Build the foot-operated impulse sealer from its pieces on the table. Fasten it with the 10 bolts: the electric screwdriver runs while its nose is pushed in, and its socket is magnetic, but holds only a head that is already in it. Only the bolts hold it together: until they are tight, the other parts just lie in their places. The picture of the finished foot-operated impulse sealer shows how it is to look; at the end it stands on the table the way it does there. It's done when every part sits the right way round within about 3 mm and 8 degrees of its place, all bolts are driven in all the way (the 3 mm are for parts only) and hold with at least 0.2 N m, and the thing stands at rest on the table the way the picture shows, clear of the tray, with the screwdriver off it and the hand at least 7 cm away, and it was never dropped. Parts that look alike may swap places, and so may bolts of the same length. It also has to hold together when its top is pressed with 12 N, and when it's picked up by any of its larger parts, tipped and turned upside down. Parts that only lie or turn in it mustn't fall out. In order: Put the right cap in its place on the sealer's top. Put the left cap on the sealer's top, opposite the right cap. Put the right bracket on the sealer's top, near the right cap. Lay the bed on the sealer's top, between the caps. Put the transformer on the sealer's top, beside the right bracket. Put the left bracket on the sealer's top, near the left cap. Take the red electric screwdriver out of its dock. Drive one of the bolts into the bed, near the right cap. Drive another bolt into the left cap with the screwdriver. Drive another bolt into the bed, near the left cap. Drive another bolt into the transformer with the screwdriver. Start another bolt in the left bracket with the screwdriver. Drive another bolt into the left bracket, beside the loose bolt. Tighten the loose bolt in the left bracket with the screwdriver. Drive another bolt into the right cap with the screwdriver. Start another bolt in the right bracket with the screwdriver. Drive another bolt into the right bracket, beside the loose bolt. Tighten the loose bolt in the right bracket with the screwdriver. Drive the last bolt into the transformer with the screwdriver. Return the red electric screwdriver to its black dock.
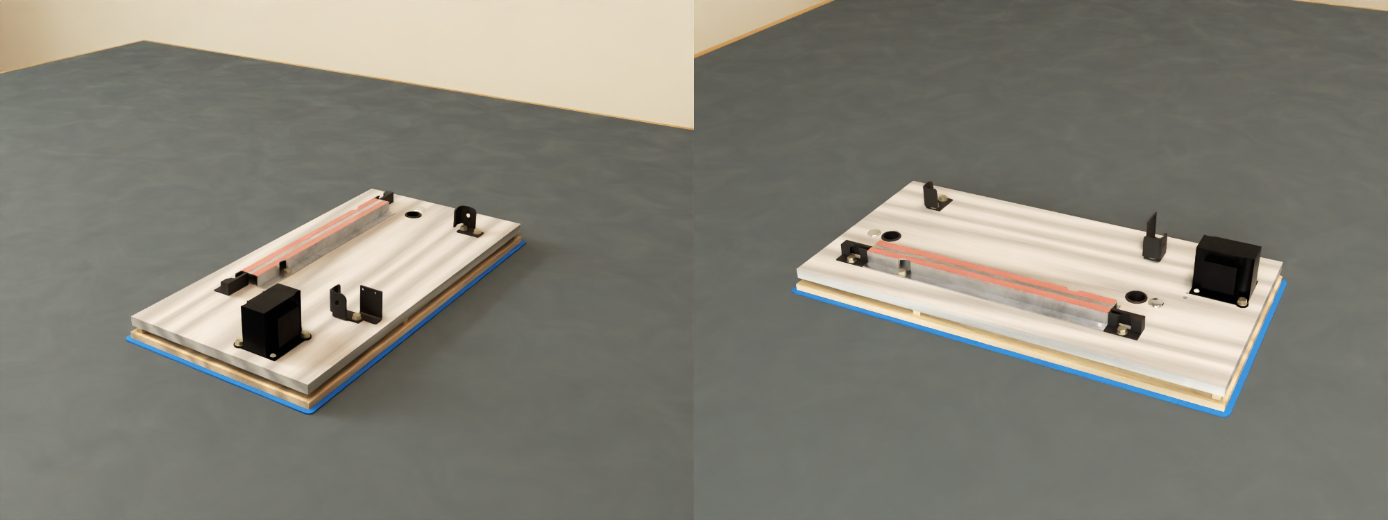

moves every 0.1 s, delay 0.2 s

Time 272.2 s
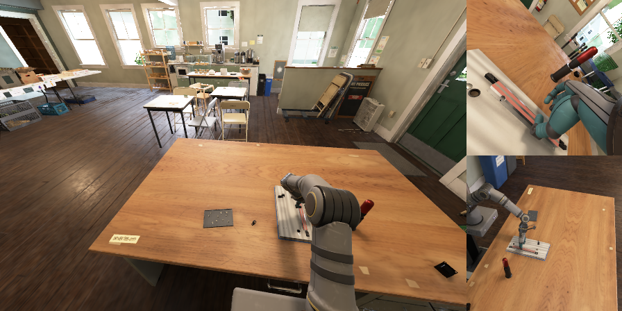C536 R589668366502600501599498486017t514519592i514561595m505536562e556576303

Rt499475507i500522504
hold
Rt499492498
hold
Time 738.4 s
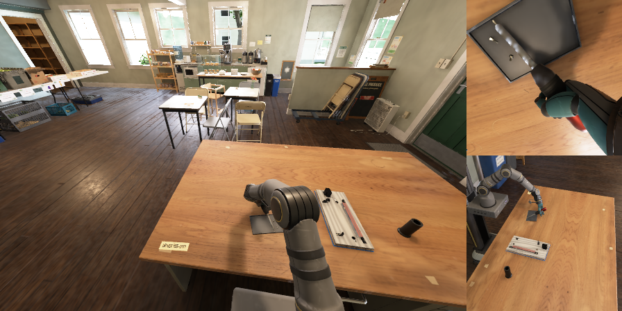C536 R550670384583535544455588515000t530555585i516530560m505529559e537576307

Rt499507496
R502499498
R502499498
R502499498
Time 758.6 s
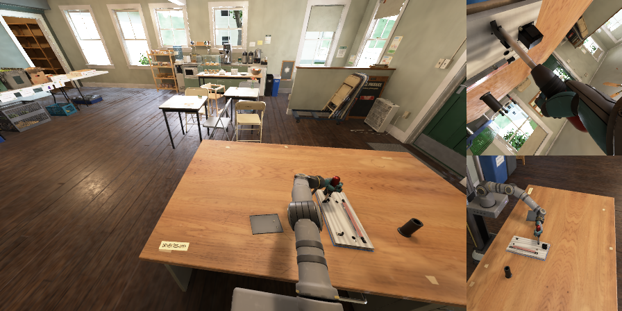C536 R637643378580505440560506580000t530555585i516530560m505529559e556604319

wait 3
Rm500510486
hold
Rt498507496
hold
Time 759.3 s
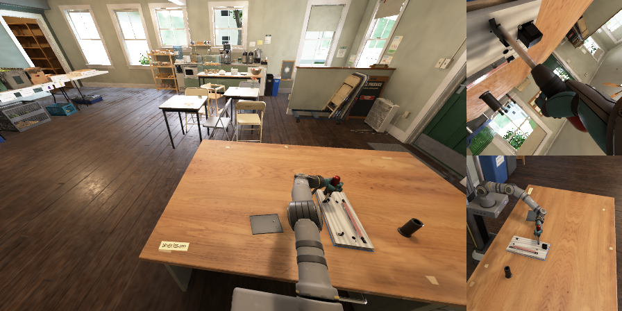C536 R637642378580505440560506580000t530555585i516530560m505529559e556604319

R500498500
R500496500
R500492501m499510487
R500486501
R500483502
R500485503
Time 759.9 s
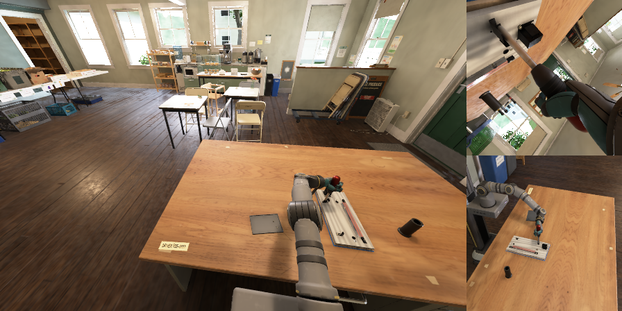C536 R637642378580504440560507580000t530555585i516530560m504529559e555604319

R501490504
hold
R501497502t499507496
Rm500510487
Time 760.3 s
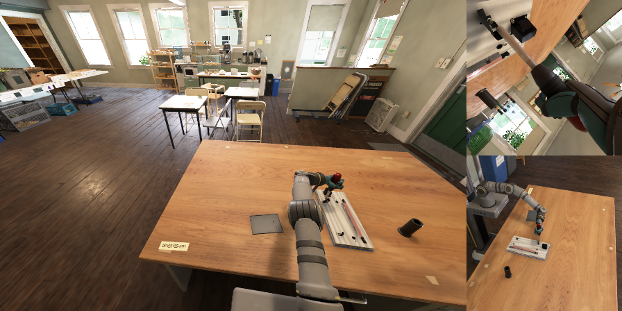C536 R637637379580504440560507580000t530555585i516530560m504529559e556603319

hold
hold
hold
Rm501511487
hold
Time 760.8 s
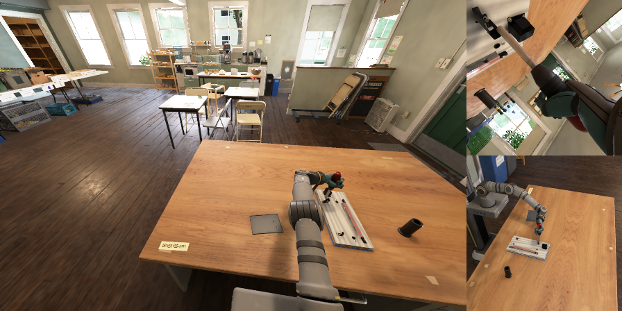C536 R637637379580504440560507580000t531555586i517530560m505529559e556603319

hold
hold
hold
hold
Rm499510487
Ri501507484
hold
Rt497507495
hold
hold
hold
Rt498506496
hold
hold
Rt498506497
hold
hold
Rm501510487
hold
hold
Rt498506496
hold
hold
Rm500510487
hold
hold
Rm499510487
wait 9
Rm500510487
hold
hold
hold
hold
hold
Rm501510487
hold
hold
hold
hold
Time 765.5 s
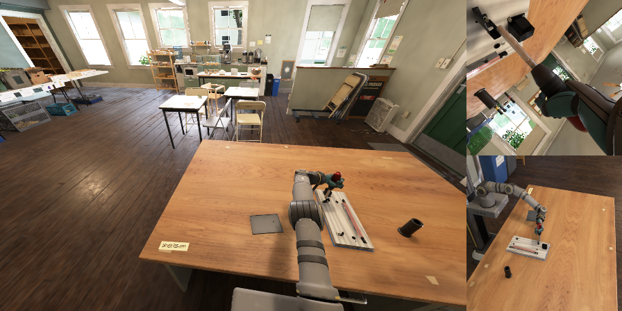C536 R637637379580504440560507580000t531555586i517530560m504529559e556603319

hold
hold
Rm500510487
hold
Rm499510487
Ri502507485
hold
hold
hold
hold
hold
Ri501507485
hold
hold
hold
hold
Rt499505497
hold
Rm500510487
hold
hold
hold
hold
hold
hold
Rm501510487
Rt498506496
hold
hold
hold
hold
Rm499510487
hold
hold
hold
Rt497506497
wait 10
Rm501510487
hold
hold
hold
Rt498506496
R499496499501500501500
R499490498502500503500m500510487
R496486495504502506500
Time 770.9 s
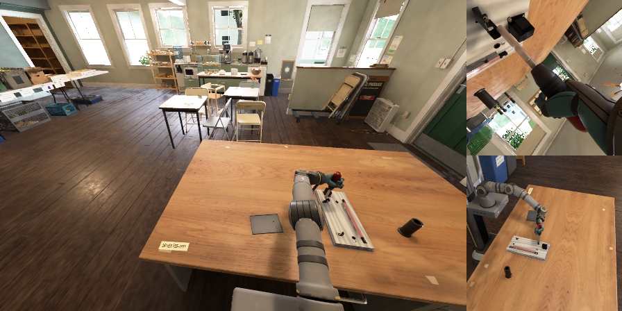C536 R637637379580504440560507580000t530555586i517530560m505529559e556603319

R493485491508504512500m499510487
R487487486513508518500
R480491482517511524500
R474494479520514528500i501508485
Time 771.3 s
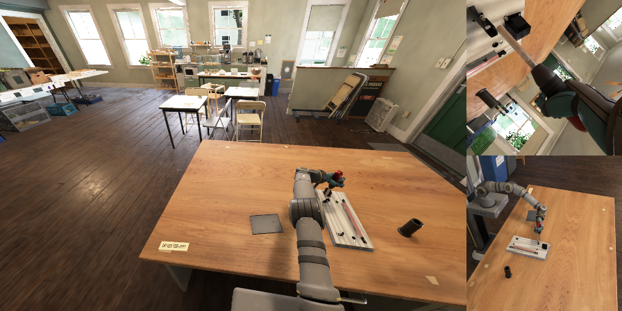C536 R635634378578512439561507579000t530555586i517530560m505529559e555596317

R467497479521515530500t499506496
R460499479522517530500
R454500480522519530500
R449502481522520529500
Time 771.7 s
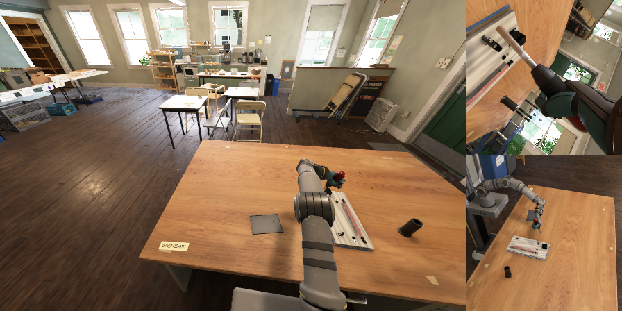C536 R628634372562543435568510572000t530555585i516530560m504529559e555584312

R446503482521522529500
R442504483520523529500
R439505485519525528500
R435505487518526528500
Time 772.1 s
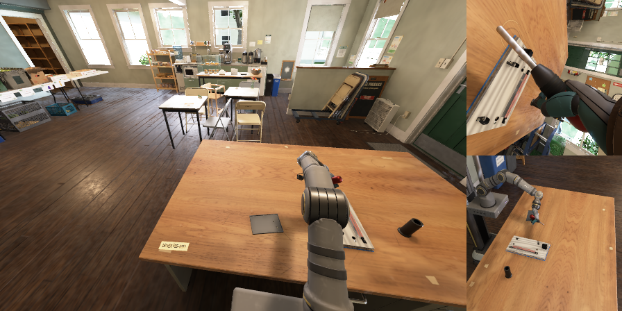C536 R612636366533571438578516561000t531555585i516530560m504529559e555574305

R433507488517527527500
R431508488516528527500m501510487
R430509487515529526500t498506496
R429510487513530526500
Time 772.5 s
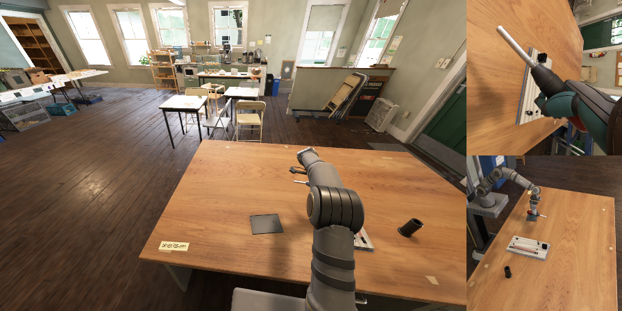C536 R592638363497586449585529544000t531555585i516530560m504529559e554567299

R430512487512531525500
R431513488510532525500
R432514488509533524500
R434515487507534524500
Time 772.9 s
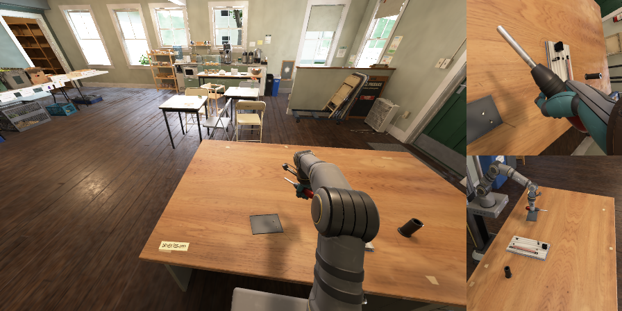C536 R570642359462587468585547524000t531555585i516530560m505529559e552561292

R437516487505535523500
R441517485503536522500
R444518485502536521500m499510487
R447519484500536520500
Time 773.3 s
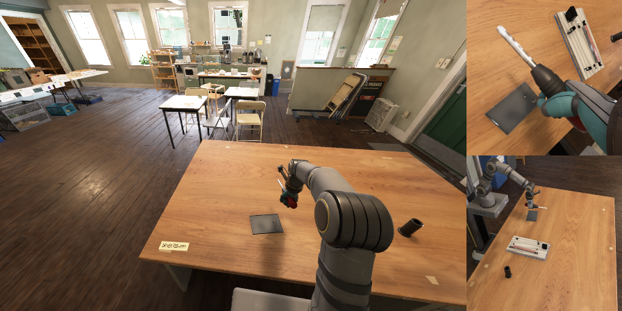C536 R550646356435576492576565500000t531555585i516530560m505529559e550558287

R450519483499536520500
R454520481497537519500
R458520480495537518500
R462521479494536517500
